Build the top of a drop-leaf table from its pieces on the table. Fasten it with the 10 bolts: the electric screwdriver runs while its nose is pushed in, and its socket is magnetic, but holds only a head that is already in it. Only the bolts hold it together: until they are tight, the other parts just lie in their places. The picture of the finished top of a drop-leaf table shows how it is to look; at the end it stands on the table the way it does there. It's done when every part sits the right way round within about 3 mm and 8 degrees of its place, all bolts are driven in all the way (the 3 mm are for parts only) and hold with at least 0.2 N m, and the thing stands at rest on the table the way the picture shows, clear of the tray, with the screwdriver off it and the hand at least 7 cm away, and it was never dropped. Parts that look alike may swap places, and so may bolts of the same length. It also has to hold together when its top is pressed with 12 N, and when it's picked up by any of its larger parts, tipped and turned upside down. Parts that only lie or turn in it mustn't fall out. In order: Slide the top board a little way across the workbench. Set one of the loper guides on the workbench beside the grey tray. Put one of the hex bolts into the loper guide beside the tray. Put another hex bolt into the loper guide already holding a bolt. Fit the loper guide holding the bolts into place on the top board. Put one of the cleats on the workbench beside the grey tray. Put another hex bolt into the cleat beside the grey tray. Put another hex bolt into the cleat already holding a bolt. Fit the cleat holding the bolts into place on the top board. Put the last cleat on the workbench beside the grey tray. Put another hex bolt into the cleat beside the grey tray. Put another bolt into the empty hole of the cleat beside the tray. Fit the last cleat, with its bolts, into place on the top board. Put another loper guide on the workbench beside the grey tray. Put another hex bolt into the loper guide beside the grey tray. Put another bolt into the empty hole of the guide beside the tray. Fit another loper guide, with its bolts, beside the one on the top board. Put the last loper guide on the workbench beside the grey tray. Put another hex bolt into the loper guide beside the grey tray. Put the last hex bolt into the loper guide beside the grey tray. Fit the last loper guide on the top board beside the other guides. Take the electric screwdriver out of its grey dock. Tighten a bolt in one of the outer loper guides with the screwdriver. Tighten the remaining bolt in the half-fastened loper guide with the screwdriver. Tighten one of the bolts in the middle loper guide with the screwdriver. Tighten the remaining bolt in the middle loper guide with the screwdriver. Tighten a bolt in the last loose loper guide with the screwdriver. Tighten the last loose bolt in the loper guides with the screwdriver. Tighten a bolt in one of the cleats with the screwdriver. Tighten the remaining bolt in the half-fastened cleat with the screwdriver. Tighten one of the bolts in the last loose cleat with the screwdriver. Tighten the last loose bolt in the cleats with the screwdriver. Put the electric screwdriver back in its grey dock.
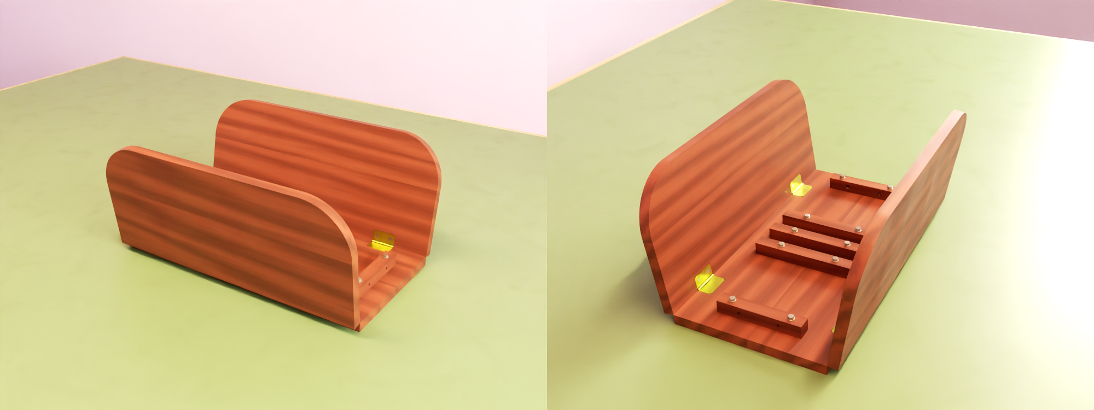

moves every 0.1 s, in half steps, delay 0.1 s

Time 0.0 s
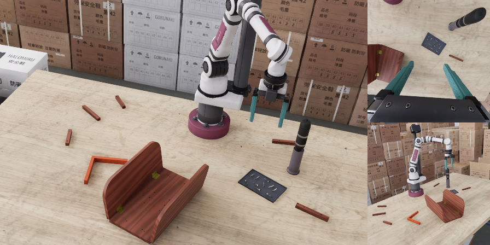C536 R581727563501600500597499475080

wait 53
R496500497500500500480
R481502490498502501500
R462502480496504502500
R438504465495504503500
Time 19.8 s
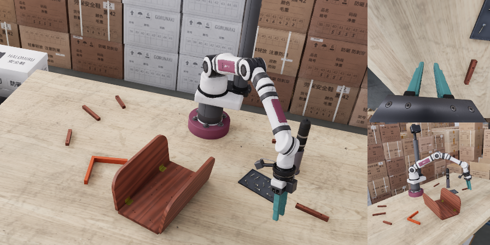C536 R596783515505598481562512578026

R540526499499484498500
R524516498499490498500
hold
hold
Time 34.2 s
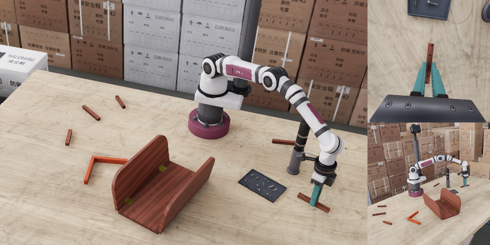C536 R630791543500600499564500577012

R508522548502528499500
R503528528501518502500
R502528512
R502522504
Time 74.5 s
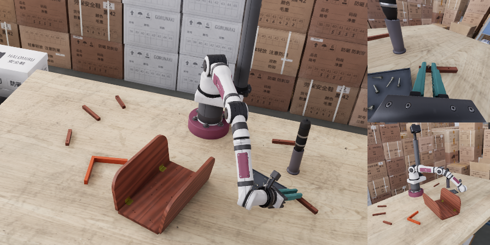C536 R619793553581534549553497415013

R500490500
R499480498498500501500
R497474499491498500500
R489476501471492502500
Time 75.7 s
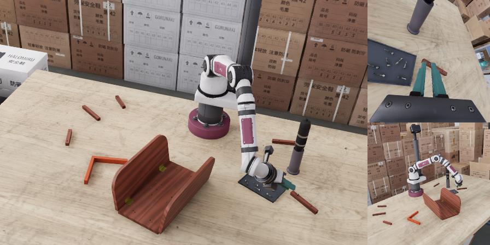C536 R611787553567567531572450452013

R476502502449466514500
R478504501451464515500
R478504501453462518500
R476504502454460520500
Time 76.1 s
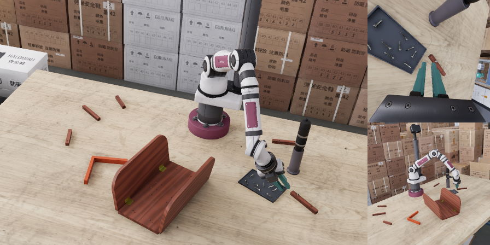C536 R606787553554582518584447491013

R476504502455458522500
R476504502459458524500
R477504499460458526500
R477504499462458527500
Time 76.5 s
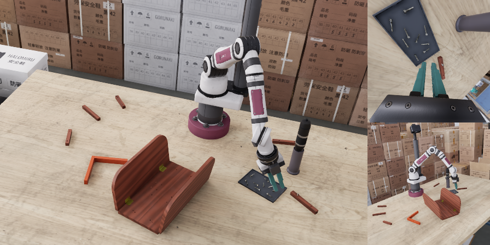C536 R601788554538593502587464532013

R478506501467460527500
R480504501474466523500
R487504500479474520500
R491502500487484514500
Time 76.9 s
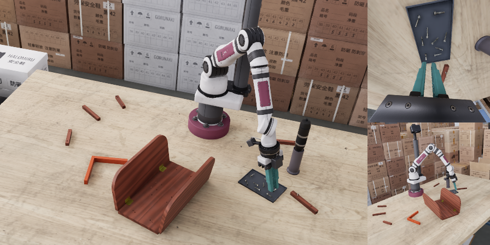C536 R597789554522597487578490562013

R496502500493490508500
R496500500
hold
hold
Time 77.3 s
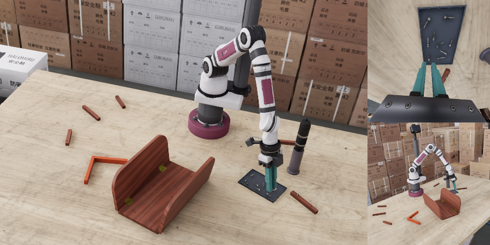C536 R596789554517597483573499569013

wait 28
R500502500
R498510501
R497520504498498501500
R496524505
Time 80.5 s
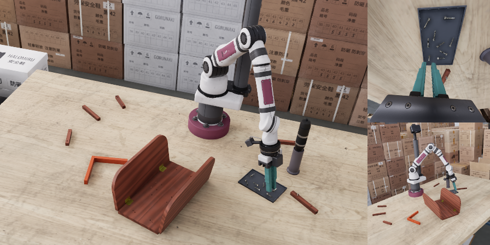C536 R595790554517597483573499568013

R496522505500498500500
R496516502
R500514500
R500510500
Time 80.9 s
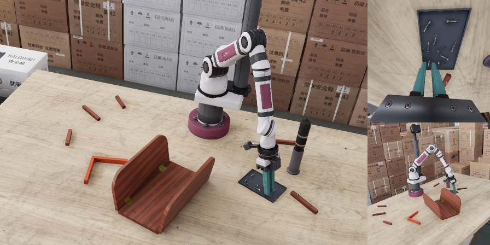C536 R595795555517597483572500569013

R501508502500502500500
R501504502500510500500
R504502503500516500500
R506500503500520500500
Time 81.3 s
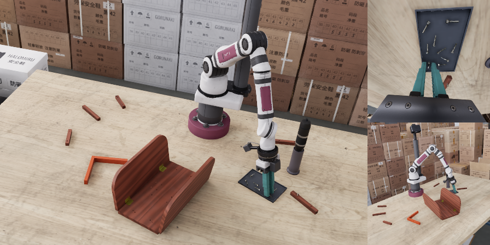C536 R595796555516597482574500567013

R506500503500518500500
R503500501500512500500
R500502500
R500504500
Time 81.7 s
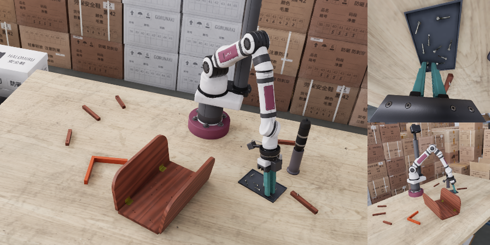C536 R596796556514597480581500558013

R500506500
R500506500
R500506500
hold
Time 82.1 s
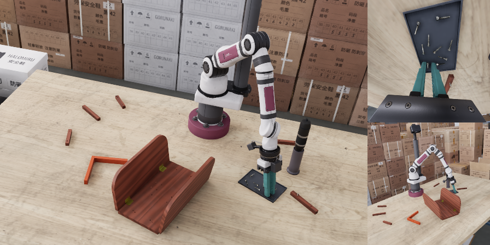C536 R596797555514597480582500558013

R500504500500500500487
hold
hold
hold
hold
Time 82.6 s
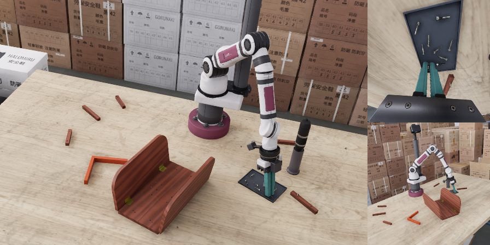C536 R596797555514597480582500558006

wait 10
R500500500
R500496500
R504486498503504496500
R510476497506512490500
R517474493513524482500
R522476490520534473500
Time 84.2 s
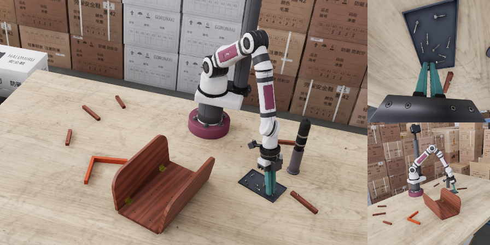C536 R597795555516597482584496555006

R528480489524540469500
R532482487528544467500
R532484487532544467500
R532484487532542467500
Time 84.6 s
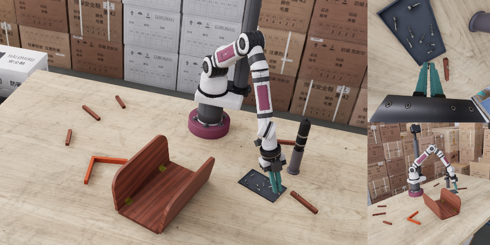C536 R602790553532594491592472527006

R529486487536542469500
R529486487537542471500
R530488488539540472500
R530490488542540473500
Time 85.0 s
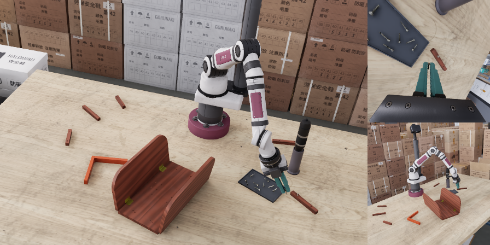C536 R608787550550587502586450489006

R530492488545538474500
R529492487546536475500
R532492487547534477500
R532492487548532479500
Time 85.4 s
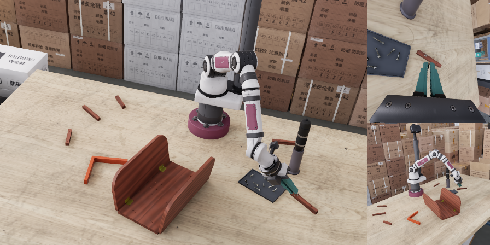C536 R614785547566574512569446451006

R530494488550530480500
R530494488553528481500
R532496487553526481500
R531498486554524482500
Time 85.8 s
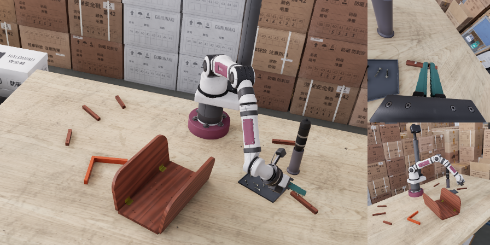C536 R620784545577560520551460424006

R529502487554522482500
R527506488551520486500
R520514491537514489500
R512518493521508493500
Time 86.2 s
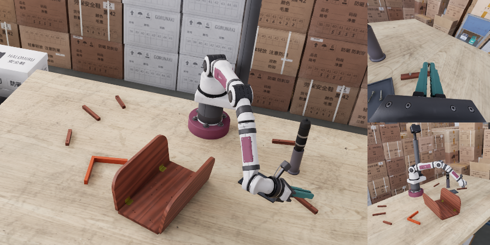C536 R627784543588539527532493406006

R505518497
R502514499
hold
hold
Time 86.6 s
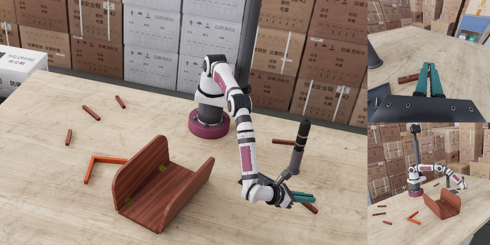C536 R628788542590534528529501404006

hold
hold
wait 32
R499504498
R501508497
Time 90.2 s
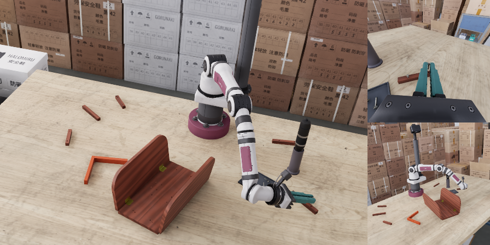C536 R628788542590534528529501404006

R501512497497500499500
R502512499
R502510499
R502506499
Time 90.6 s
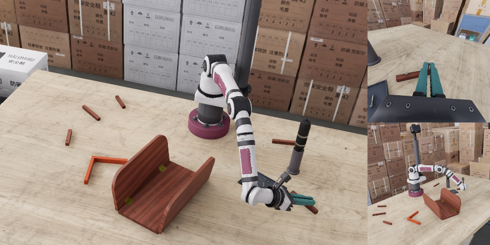C536 R629790541590534527529500404006

R499504498
R497504499
R499502498
hold
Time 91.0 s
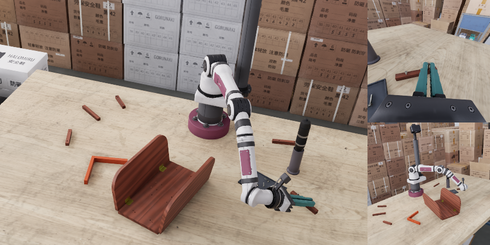C536 R628791541590534527529499404006

R502500499
hold
R503502501
hold
R501502502
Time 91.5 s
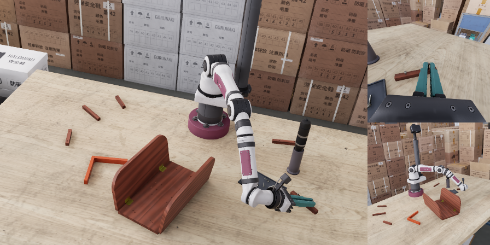C536 R629791541590534527529500404006

R499500503
R496500502
hold
R497500499
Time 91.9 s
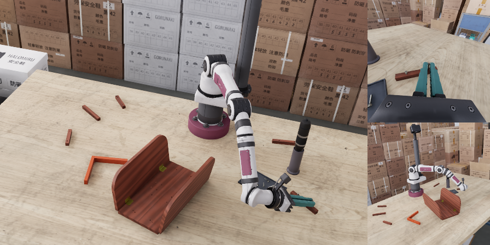C536 R628792541590534527529499404006

R499502498
hold
R502504499
R502506499
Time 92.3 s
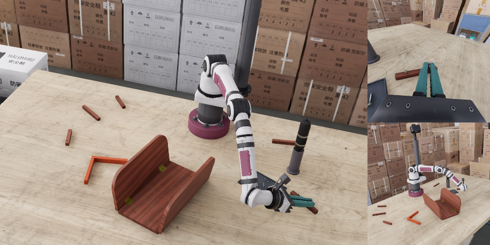C536 R628792541590534527529500404006

R501506502
R500504500
hold
R500500500
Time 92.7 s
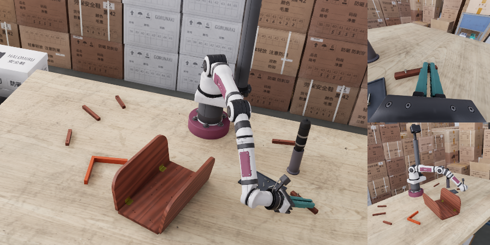C536 R629793541590534527529500404006

hold
hold
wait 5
R500500500500500500514
R500500500500500500507
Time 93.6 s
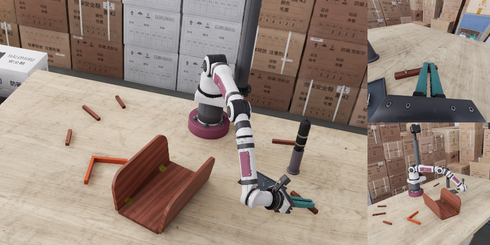C536 R629793541590534527529499404006

hold
hold
hold
hold
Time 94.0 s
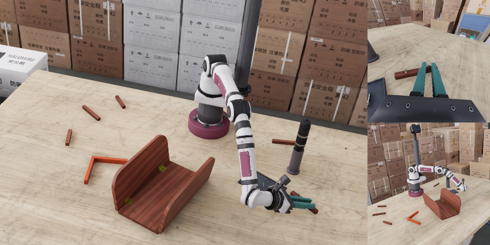C536 R629793541590534527529499404013

R500498500
R500494500
R500486500498500501500
R500476500496500502500
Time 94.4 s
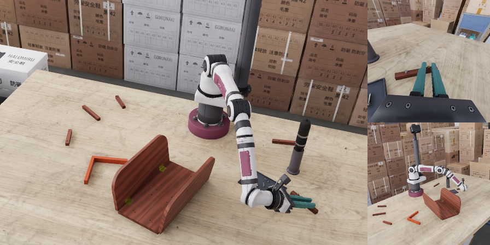C536 R629792541590534527529499404013

R499474503485494506500
R497480504465484512500
R497488506450476518500
R495494507447472519500
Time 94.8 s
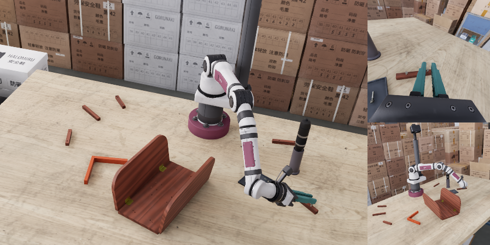C536 R628787542586544526536485408013

R493496508448468521513
R493500508449466523500
R495502507451462524500
R495502507456460524500
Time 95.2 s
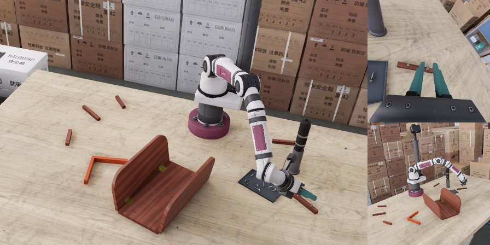C536 R627787543574563524555463426022

R494502506458458523500
R493502508460456524500
R493504508463454524500
R495504507466454525500
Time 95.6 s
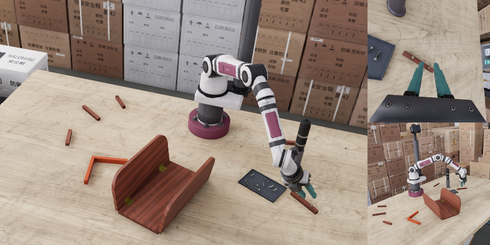C536 R626787545553582520582455464026

R495504507469452526500
R495504507471450527500
R495506507476448527500
R495508507478446527500
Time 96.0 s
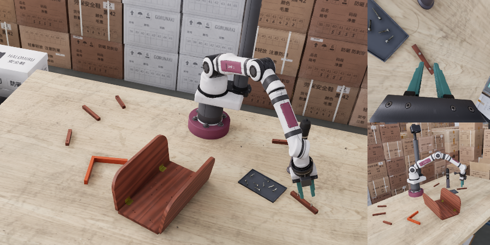C536 R625788547531594515595468505026

R495508507481446528500
R494506506485448526500
R494504506488454525500
R496504505492460523500
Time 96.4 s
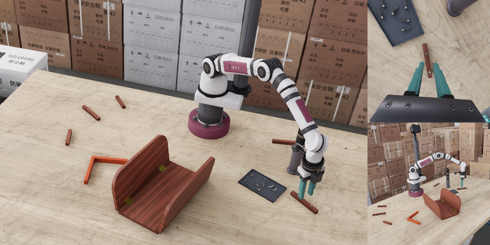C536 R624790548508599510589488544026

R497504504495470516500
R499504503497482511500
R499502503498490505500
hold
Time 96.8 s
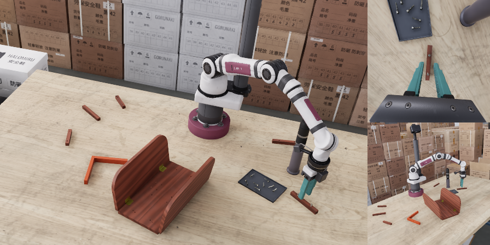C536 R623790549496600507581499559026

hold
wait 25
R500502500
R503512496
R505524493501500502500
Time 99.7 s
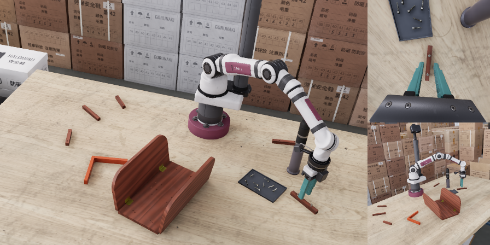C536 R623791549495600507579499561026

R505530493
R503528494
R501522497
R499516498
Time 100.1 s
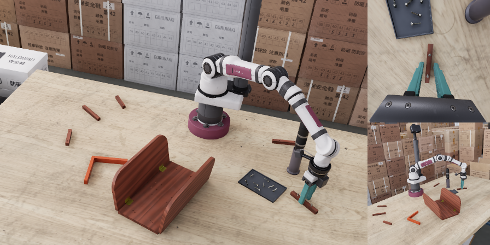C536 R624796548494600508579500561026

hold
R500502500
hold
hold
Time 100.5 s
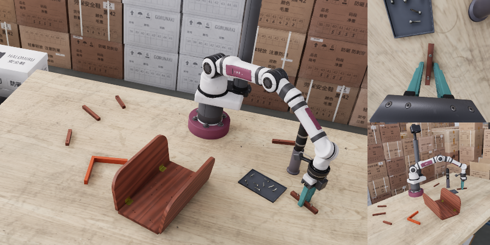C536 R624798548495600507579500561026

R500500500500500500474
hold
hold
hold
hold
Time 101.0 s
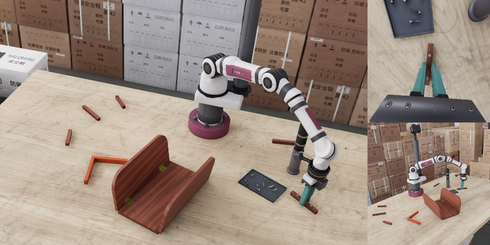C536 R624798548495600507579500561012

hold
hold
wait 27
R500496500
R500490500
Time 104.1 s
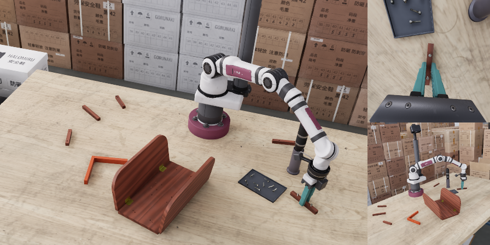C536 R624798548495600507579500561012

R500482500
R500472500
R485460501500498500500
R462452500500496500500
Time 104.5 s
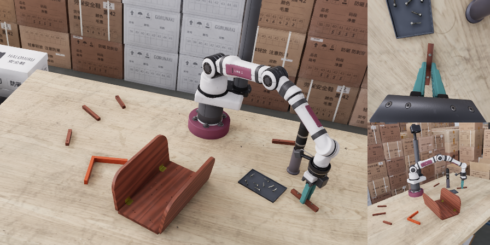C536 R624795548495600507579500561012

R435446501500494500500
R412442502501492502500
R400442504501492502500
R395446504502492504500
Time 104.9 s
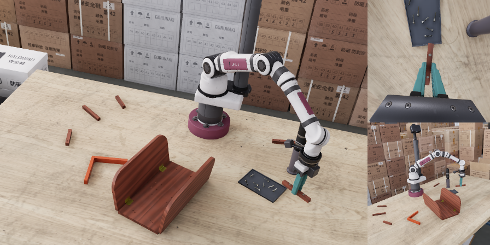C536 R612784548496600506577499564012

R395448504502490504500
R395446504502490504500
R395446504502490504500
R394448502502492504500
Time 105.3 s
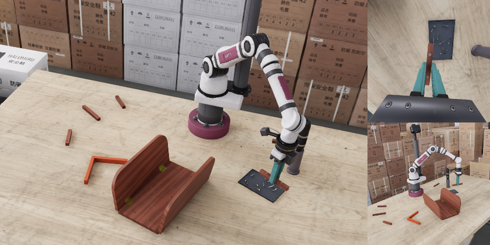C536 R591773548495600506573499569012

R393450503502492504500
R393452503501490502500
R393454503501490502500
R393456503502492504500
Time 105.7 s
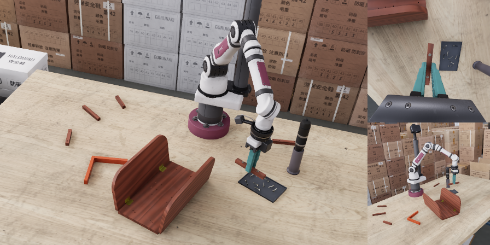C536 R570762549495600506568499573012

R390456502502490504500
R390460502502490504500
R387462501499490503500
R387464501499492503500
